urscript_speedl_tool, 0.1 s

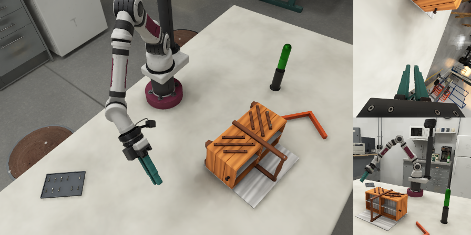R -105 758 372, 41 73 -54, 63 -66 -41, 10. Camera 921, -5 78 63, 100 6 0

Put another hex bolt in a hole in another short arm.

speedl(in_tool([-0.138, -0.173, -0.044, 0.18, -0.19, -0.51]), a=5)
rq_move(223)
